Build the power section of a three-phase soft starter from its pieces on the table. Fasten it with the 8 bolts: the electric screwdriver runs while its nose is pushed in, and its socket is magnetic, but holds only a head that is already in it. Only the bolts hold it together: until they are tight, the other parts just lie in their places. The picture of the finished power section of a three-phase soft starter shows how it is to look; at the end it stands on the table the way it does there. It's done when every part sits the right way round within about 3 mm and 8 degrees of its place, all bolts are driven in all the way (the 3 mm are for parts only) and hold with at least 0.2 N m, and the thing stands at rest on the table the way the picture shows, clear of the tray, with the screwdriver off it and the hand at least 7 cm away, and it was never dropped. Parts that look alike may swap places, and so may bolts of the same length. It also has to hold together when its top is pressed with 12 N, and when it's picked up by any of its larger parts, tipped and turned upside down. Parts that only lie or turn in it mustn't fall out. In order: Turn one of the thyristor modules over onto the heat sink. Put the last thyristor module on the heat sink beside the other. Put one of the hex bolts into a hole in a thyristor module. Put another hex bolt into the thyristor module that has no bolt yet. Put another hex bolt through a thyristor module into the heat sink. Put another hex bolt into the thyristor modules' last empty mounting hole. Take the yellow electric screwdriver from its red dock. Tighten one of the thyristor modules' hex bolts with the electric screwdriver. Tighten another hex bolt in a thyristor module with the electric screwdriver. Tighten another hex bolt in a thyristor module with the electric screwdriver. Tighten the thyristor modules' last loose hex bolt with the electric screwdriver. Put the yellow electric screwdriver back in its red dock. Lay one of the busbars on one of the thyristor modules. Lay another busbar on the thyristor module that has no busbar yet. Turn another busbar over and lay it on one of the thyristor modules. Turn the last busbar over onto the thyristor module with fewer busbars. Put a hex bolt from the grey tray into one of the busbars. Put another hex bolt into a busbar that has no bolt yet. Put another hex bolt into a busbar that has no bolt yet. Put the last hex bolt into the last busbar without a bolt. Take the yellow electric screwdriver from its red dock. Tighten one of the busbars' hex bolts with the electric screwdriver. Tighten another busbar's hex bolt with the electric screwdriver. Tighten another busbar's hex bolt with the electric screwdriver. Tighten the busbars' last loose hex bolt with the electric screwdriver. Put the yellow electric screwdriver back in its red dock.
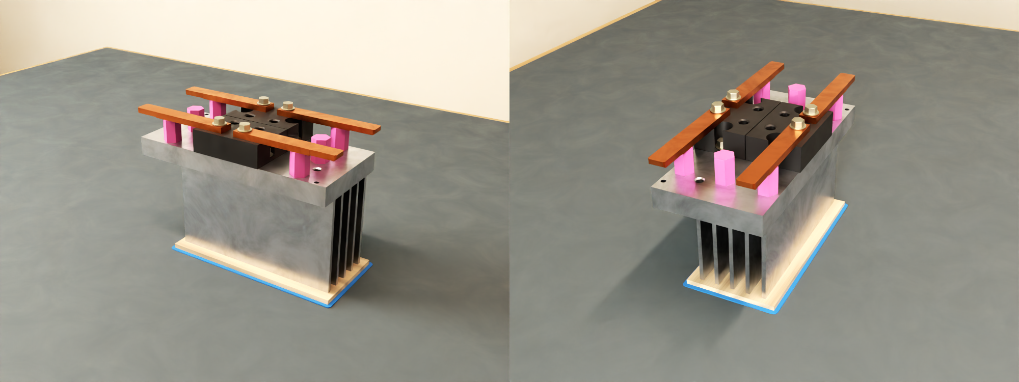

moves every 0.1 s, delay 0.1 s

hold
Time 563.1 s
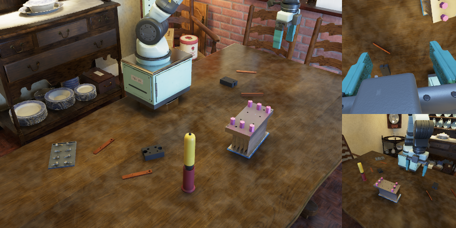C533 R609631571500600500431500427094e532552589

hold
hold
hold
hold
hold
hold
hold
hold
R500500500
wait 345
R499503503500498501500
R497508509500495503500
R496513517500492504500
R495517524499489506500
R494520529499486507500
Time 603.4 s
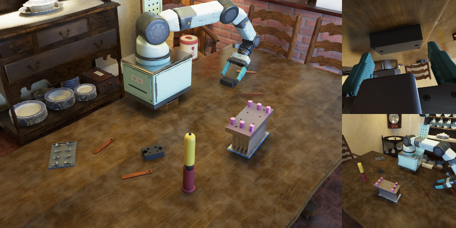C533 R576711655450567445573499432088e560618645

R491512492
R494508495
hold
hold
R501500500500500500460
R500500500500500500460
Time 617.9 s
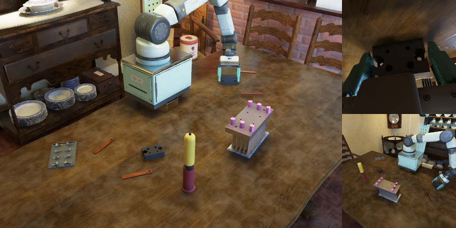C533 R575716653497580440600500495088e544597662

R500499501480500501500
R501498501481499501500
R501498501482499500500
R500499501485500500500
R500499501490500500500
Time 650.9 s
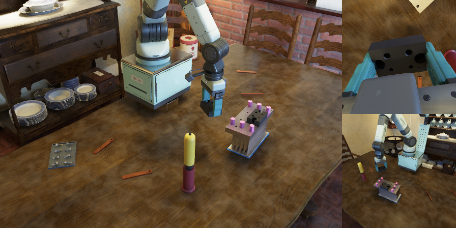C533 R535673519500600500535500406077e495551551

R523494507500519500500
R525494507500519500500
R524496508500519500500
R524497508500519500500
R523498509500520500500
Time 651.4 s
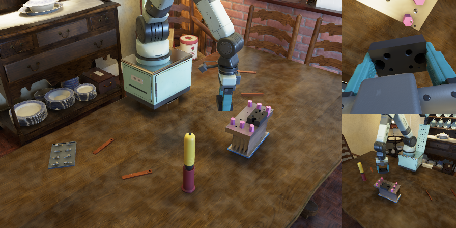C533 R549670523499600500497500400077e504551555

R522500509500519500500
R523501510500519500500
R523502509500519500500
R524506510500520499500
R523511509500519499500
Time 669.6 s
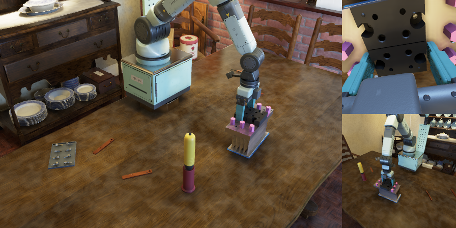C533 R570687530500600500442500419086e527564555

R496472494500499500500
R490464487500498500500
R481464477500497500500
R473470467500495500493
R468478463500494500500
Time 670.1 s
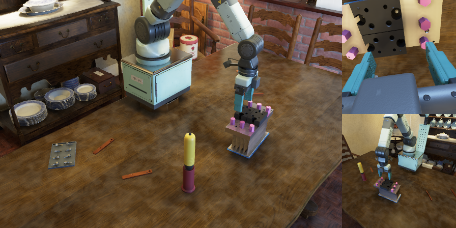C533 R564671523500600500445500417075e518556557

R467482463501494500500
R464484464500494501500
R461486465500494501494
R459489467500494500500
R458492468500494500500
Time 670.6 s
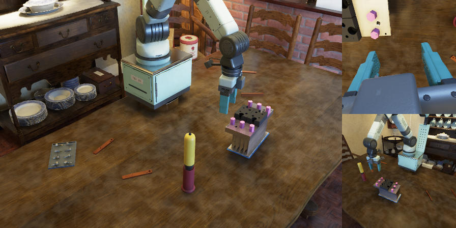C533 R546662504500600501454500411069e504553552

R455495469500493500500
R455497472500493500493
R451498473500494500500
R452500476500494500500
R450503478499494500500
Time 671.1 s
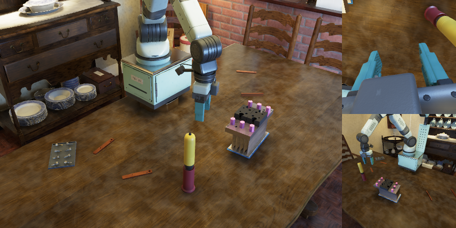C533 R521660489500600501465501406062e491554547

R450504481499494500494
R449505484500494501500
R449505486500494501500
R447506489500494500500
R446506491500494500494
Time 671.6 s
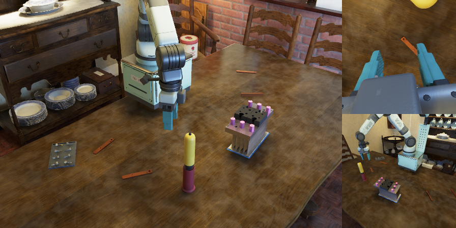C533 R494662480500600501476501403056e478556543

R447506493500494500500
R448506495499494500500
R447507498499494500500
R446508499500494501494
R448508502500494501500e470507502
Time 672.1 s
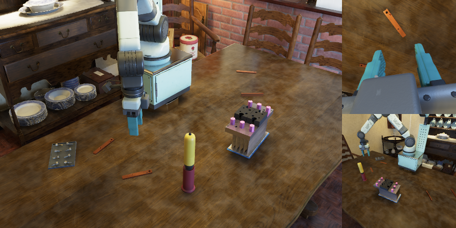C533 R466666477500600500487500401044e463558543

R447508505500494500500
R448509508500495500500
R448510510500495500494
R450511512500494500500
R450512514500494500500
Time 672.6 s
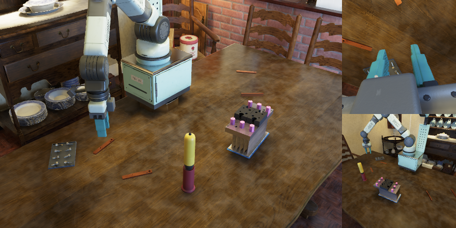C533 R439671481500600500497500400038e448562544

R449514515500494501500
R452516516500495500494
R453518518500495500500
R454520521500495500500
R456522522500494501500
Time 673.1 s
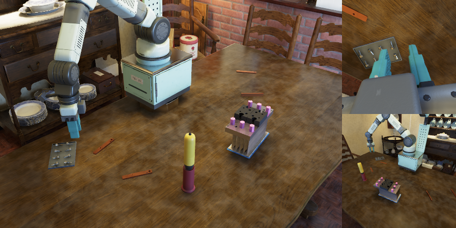C533 R414679489501600501508501400032e433567548

R458525525500494501494
R460525526500495500500
R460526527499496500500
R462528527499495500500
R467530525500495500500
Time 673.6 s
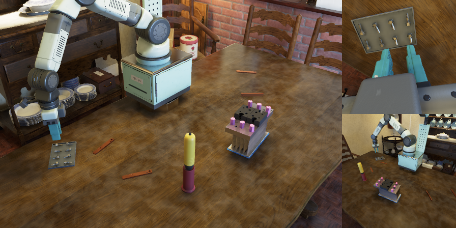C533 R392692503500600500517500402026e419575554

R472535523500496500500
R478539519500497501500
R488535512
R495528505
R499518501500500500500
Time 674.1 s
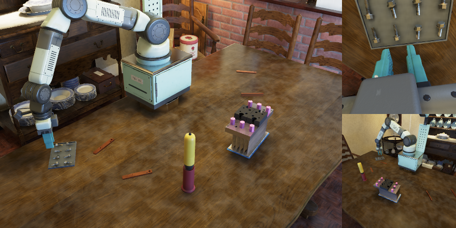C533 R381710512500600500523500403026e408588557

hold
hold
hold
R500500500
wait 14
R500503500500500500494
R499508500500501500500
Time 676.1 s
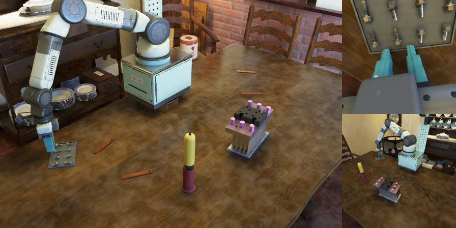C533 R381713512500600500523500403026e407591556

R499511500
R500512500500501500500
R501510500
hold
R500501500
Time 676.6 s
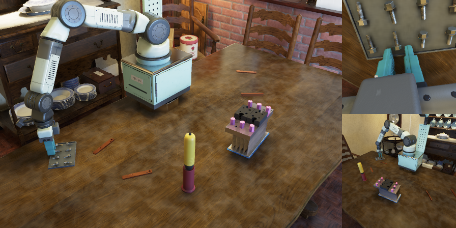C533 R380718512500600500522500402020e407595555

R500501500500500500480
hold
hold
hold
hold
hold
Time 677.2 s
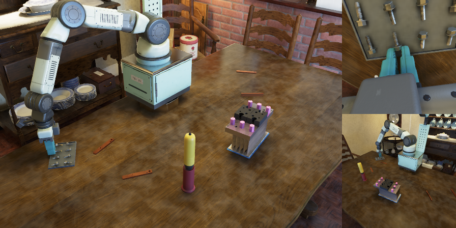C533 R380718512500600500522500402010e407595555

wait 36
R500497500
R501489500
R504479498500500501500
R512470495501499502500
R523466491503498503500
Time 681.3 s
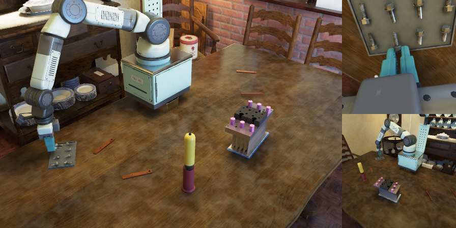C533 R382712512499600500522501402010e408592555

R534470489504496504500
R541475487504495505500
R546478485504495506500
R546481485504496507500
R546482486504495507500
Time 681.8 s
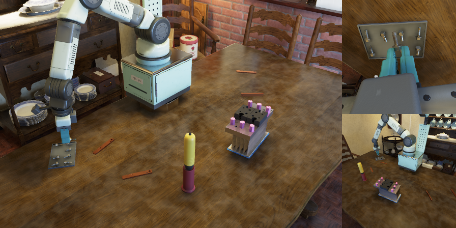C533 R399699506491599506528508404010e425576548

R547482487504495507500
R545483488504495508500
R545485488503494509500
R546485488502494509500
R546485488501494509500
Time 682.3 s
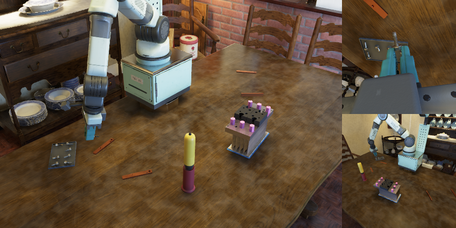C533 R425689499474596510536519409010e450567539

R548486489501494509500
R549486490500494510500
R551487490499493510500
R551488492499493510500
R548489494499493510500
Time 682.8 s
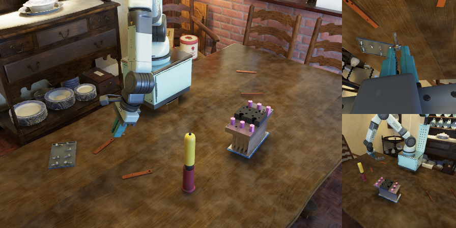C533 R451682493457590506542526413010e475562536

R549489494497493510500
R550489496496493510500
R549489498496493509500
R551488500496492509500e535500510
R551488502495492509500
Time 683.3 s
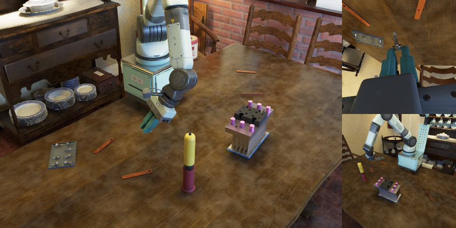C533 R477676491442581494548529417010e497562539

R550489505494492509500
R551489508493492509500
R549489509492492509500
R549489510492492508500
R549490511492491507500
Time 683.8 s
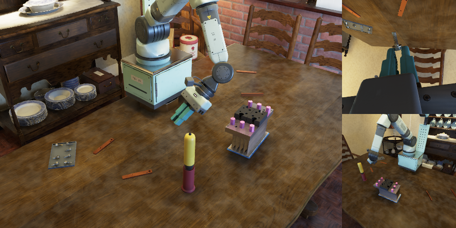C533 R503670494431569475555527421010e516563547

R549491513491491507500
R549492515490491506500
R548493516490491506500
R547493516490491505500
R548494517490490505500
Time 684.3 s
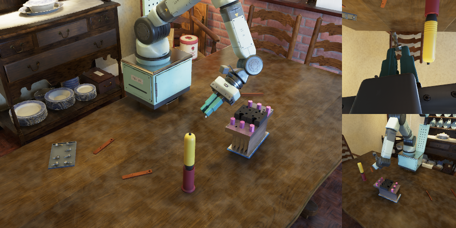C533 R529665502430555454565521427010e532566558

R548495518489490504500
R549496519489490503500
R549497521489490503500
R549498522489490502500e524518522
R548499523489490501500
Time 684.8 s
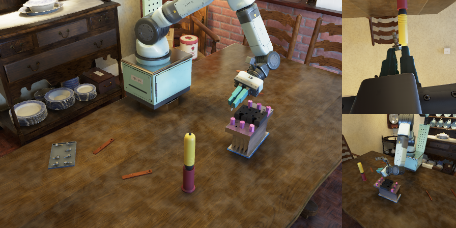C533 R554663512437539432576513437010e547573571

R548501523489490501500
R547503524489490501500
R545506523490491500500
R538511520492492499500
R528517515494494499500
